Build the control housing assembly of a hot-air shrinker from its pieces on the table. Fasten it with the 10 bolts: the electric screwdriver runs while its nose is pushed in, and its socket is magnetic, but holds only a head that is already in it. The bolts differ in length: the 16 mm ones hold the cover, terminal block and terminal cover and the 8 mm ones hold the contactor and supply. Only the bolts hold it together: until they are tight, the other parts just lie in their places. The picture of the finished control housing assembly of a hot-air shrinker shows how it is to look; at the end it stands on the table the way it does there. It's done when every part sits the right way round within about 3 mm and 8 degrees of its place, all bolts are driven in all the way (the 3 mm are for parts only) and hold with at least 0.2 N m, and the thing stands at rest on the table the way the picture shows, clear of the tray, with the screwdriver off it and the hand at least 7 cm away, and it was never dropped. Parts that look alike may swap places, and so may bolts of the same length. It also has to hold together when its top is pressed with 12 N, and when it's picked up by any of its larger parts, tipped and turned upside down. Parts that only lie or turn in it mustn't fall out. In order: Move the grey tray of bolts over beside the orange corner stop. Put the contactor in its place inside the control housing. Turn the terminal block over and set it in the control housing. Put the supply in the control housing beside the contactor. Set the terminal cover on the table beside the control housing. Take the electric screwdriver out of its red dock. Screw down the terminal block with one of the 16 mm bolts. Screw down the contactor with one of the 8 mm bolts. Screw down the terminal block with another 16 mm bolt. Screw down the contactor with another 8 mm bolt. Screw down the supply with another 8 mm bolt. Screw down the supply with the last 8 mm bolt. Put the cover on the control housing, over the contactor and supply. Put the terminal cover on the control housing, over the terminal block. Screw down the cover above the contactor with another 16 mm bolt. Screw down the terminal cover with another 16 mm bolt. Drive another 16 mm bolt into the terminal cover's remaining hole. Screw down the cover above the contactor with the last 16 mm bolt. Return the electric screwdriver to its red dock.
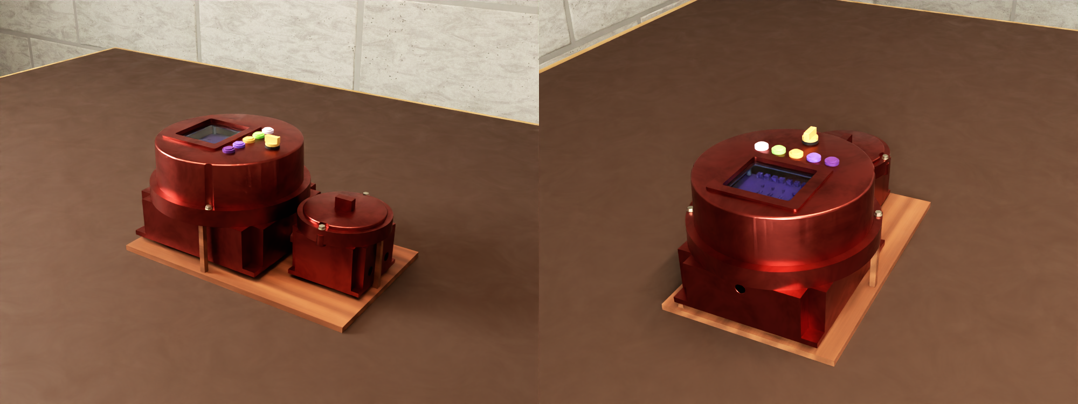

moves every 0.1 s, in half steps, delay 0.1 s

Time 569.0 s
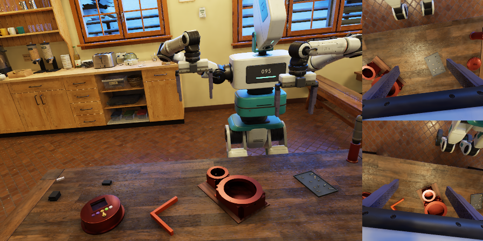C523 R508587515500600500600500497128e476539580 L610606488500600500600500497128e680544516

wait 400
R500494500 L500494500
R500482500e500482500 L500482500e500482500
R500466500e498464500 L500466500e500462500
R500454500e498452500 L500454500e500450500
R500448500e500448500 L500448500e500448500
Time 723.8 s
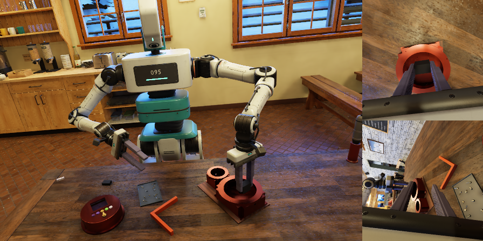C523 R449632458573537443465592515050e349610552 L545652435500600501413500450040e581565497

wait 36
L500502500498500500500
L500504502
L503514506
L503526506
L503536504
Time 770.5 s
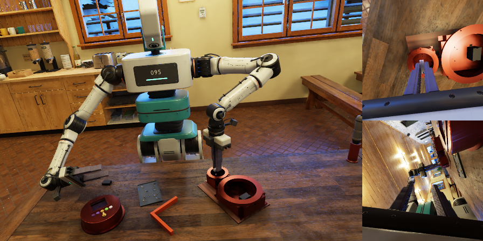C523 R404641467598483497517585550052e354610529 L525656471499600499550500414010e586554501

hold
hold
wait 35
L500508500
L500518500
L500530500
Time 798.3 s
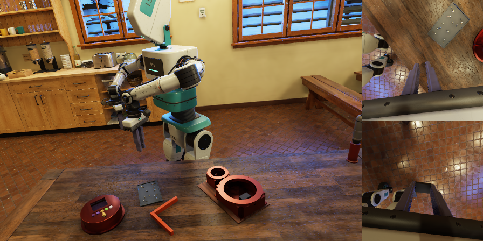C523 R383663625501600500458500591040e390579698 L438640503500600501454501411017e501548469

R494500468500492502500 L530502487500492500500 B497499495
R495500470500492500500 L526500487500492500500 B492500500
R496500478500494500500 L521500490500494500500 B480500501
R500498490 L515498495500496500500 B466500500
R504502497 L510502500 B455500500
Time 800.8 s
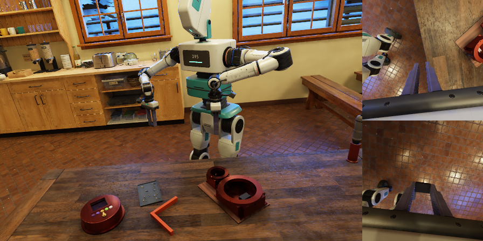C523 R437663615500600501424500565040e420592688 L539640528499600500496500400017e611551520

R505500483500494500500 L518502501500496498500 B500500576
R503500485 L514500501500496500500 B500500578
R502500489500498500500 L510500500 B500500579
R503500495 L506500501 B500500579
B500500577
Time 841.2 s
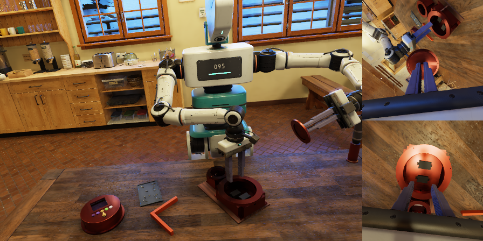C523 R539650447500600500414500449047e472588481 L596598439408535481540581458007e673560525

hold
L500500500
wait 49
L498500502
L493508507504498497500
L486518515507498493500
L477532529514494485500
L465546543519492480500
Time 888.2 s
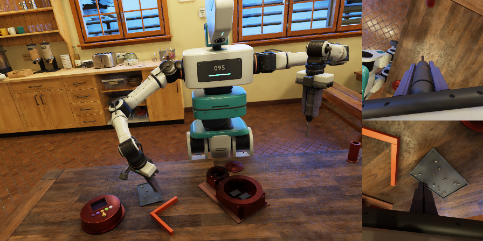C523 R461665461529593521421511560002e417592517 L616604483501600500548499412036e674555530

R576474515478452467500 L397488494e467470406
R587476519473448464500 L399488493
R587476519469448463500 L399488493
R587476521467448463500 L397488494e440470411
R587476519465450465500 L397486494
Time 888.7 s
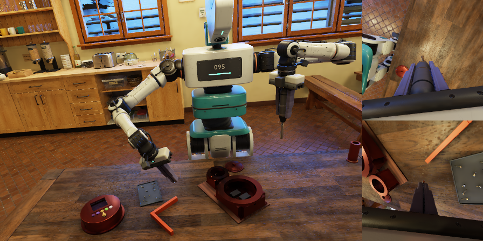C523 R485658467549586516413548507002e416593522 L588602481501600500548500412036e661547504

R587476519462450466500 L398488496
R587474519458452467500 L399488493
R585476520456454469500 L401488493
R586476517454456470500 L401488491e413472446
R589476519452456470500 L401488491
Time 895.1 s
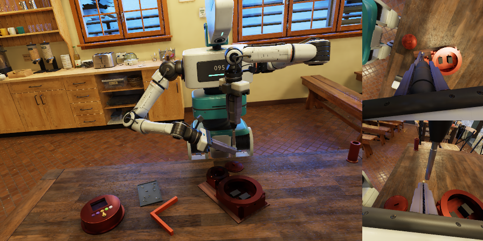C523 R546640480589546497496500400002e428613529 L545603479500600500548500412036e620540476

L509508505500518500500
L511510504500522500500
L511512504500524500500
L507510505500524500500e506504501
R500498500 L503508504500524500500
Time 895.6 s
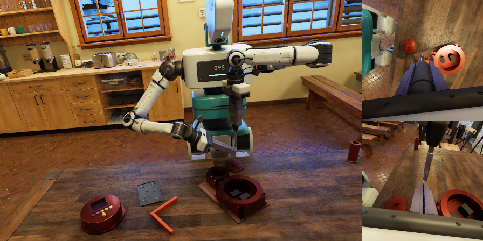C523 R546640480589546497496500400002e428613529 L547606480500600500531500405036e622543476

L502506500500532500500
L502504500500536500500
R500500500 L500502500500524500500
L500502500500504500500
L500502500500482500500
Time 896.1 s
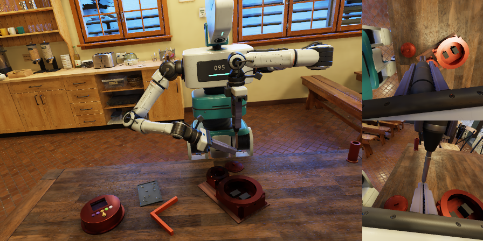C523 R546640480589546497496500400002e428613529 L547608480500600500507500400036e623544476

L500502500500468500500
L500502500500464498500
L500500502500462498500
L500500502498462500500e501488504
L500500502500462500500
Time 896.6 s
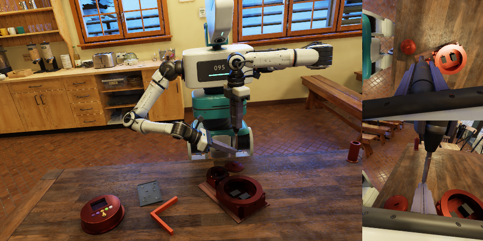C523 R546640480589546497497500400000e428613529 L547609480500600500537500407036e622543476

L500498500500462500500
L498498498500462500500
L498498500500464502500
L500498500500464502500
L500496500500462500500
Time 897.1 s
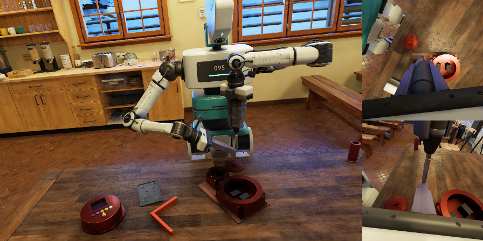C523 R546640480589546497496500400000e428613529 L547609480500600500567500426036e623542477

L500496500500462500500
L498498500500464500500e501488504
L500498500500464500500
L500498500500464500500
L500498500500462500500
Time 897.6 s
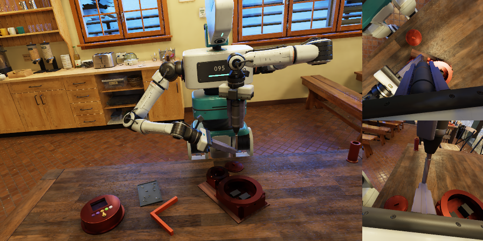C523 R546640480589546497496500400000e428614529 L547609480500600500589500455036e622539477

L500498500500462500500
L500498500500470500500
L500498500500498500500
L500498500500526500500
L500498500500538500500
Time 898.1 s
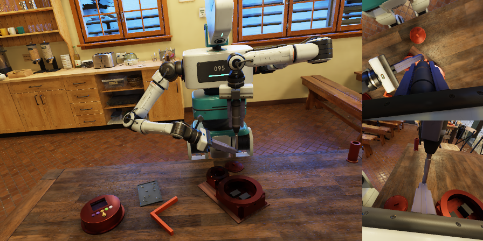C523 R546640480589546497496500400000e428614529 L547609480500600500596500471036e622539477

L500498500500538500500e500502498
L500498500500536500500
L500498502500534500500
R500500500 L500498500500496500500
hold
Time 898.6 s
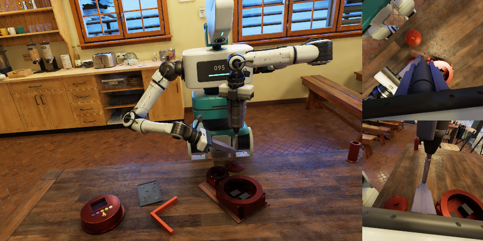C523 R546640480589546497496500400000e428613529 L547609480500600500582500443036e622540477

hold
hold
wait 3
R500500500500500500514
R500500500500500500509
hold
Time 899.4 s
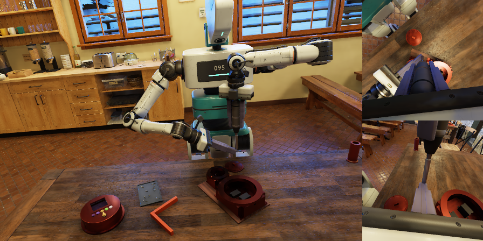C523 R546640480589546497496500400000e428613529 L547609480500600500587500450036e622540477

hold
hold
hold
R496500501
R490500502
R480498502
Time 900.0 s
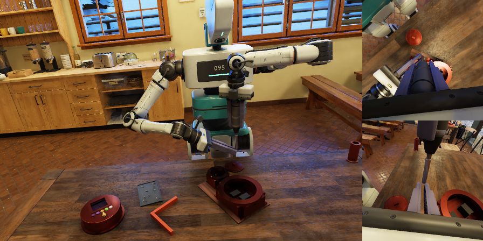C523 R545640480589546497496500400008e427613530 L547609480500600500587500450036e622540477

R472498501
R470500501
R476502500
R486500500
hold
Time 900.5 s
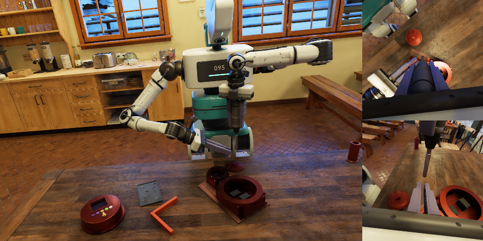C523 R539640480589546497496500400008e423610533 L547609480500600500587500450036e622540477

hold
hold
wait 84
R500500500500500500506
R500502500499500504500 L500494500
R500504500497498509500 L500490500
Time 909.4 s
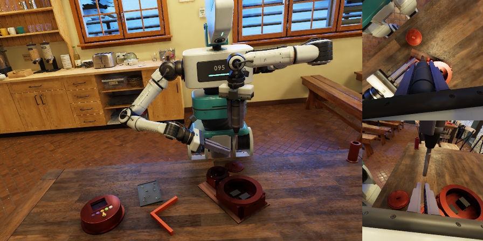C523 R539640480588547497496500400009e423609532 L547609480500600500587500450036e622540477

R502508502497496519500 L509486494
R504514501497496531500 L520484488
R504518501495494540500 L537484479
R502518500494492544500 L555488468
R502518500494492546500 L568490462
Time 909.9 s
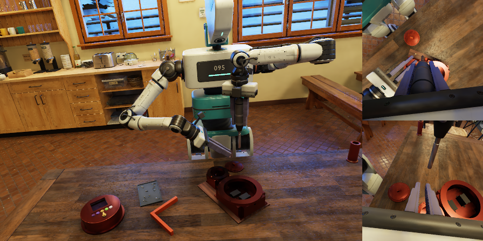C523 R539643481574568498501496400014e428608519 L553606476500600500587500450036e630540480

R502518500494492548500 L576492458e565508533
R500516500494492546500 L579494455
R498514498496492545500 L577494456
R498512498498490545500 L572494461
R498512500498490545500 L567494464
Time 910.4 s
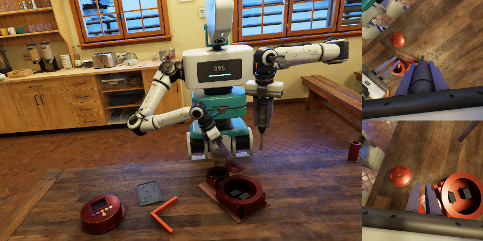C523 R540648480538592499511494401014e446606499 L574604465500600500587500450036e647544489

R498510502500490545500 L552496473e528500521
R498508500499490541500e578460446 L531496482
R498506500500492533500e559456453 L515496491
R498504500500496522500
R500500500500498510500e520480484
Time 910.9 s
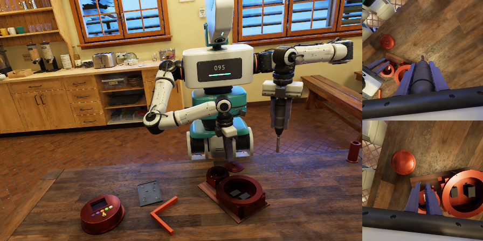C523 R539650480503600500521499402014e465597486 L584604459500600500587500450036e651545493

L498498500
R498500500
R500500500500500500500
hold
hold
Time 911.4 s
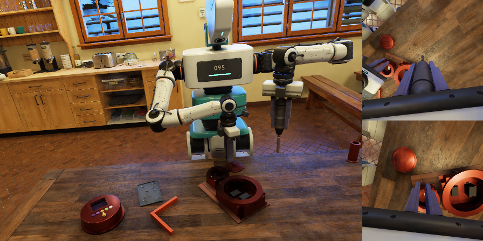C523 R539650480500600500521500402014e465596485 L584604459500600500587500450036e651545493

hold
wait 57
R500500500500500500503
R500506500
R502514502e497494496
R503524504e497488494
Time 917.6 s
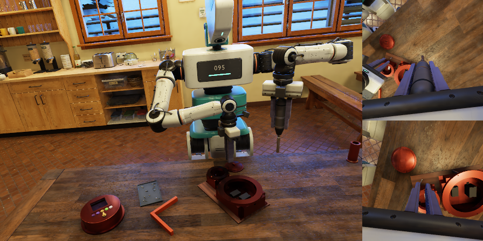C523 R539652480500600500521500402017e465595485 L584604459500600500587500450036e651545493

R502534502500498500495
R502542502
R502544502
R502544502500500500505
R500544500
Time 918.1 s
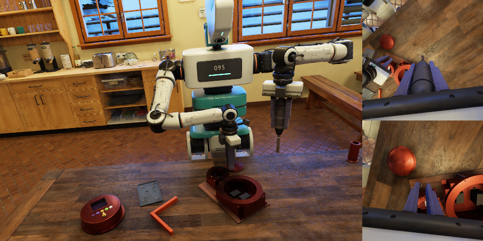C523 R540663481499600500522500403012e465598486 L584604459500600500587500450036e651545493

R498544500
R496540499
R498532498
R498522500
R500516500
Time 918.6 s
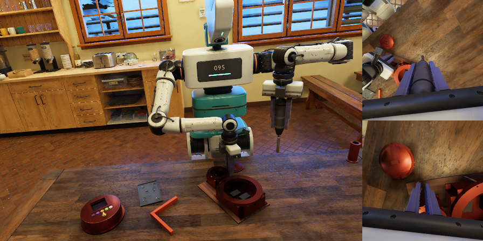C523 R539673481500600500522500403012e465601488 L584604459500600500587500450036e651545493

R500512500
R500508500
R500504500
hold
R500504500500500500495
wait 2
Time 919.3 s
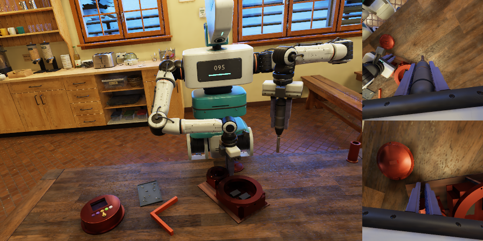C523 R540674481500600500522500403009e465602489 L584604459500600500587500450036e651545493

hold
hold
hold
R498504500500500500497
hold
hold
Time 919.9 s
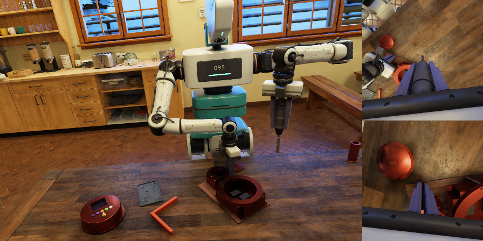C523 R540674481500600500523500403006e465602489 L584604459500600500587500450036e651545493

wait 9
R498498500
R500494500
R510488500500496500500
R520486500500488500500
R532492498500480500500
R544500496500474500500
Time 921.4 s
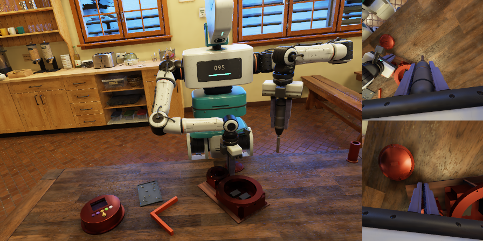C523 R542672480500600500528500404006e469600487 L584604459500600500587500450036e651545493

R552502497500470500500
R552500497500470500500
R544504498500474500500
R535510500500480498500
R522512500500488498500
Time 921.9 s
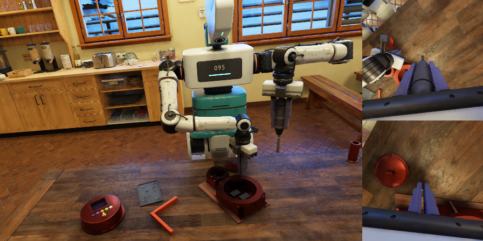C523 R555673480499600500552501415006e482599485 L584604459500600500587500450036e651545493

R508514501
R500512500
R498508498500500500504
hold
R500502500
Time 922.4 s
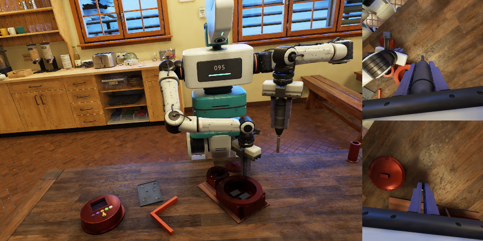C523 R557676480500600500555500417006e483599486 L584604459500600500587500450036e651545493

hold
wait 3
R500498500
R500494498
R495484497498506500500
R489478496498512500500
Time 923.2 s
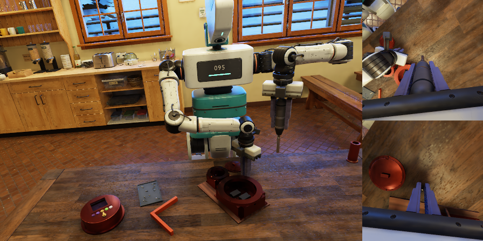C523 R557674479500600500554500416010e482599485 L584604459500600500587500450036e651545493

R479474494500522500500
R472474491502530500500
R474478490500528500500
R480484491500522500500
R489492496500512500500
